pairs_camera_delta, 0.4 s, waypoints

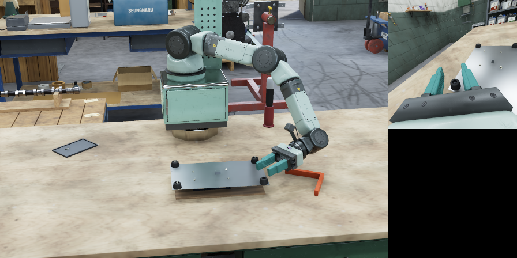R 226 124 1664, -80 37 -47, -58 -29 76, 42. Camera 838, -2 -93 -38

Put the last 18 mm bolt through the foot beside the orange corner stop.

position x=-4 y=-56 z=-22 rotation rx=-0.2 ry=+0.7 rz=-0.1
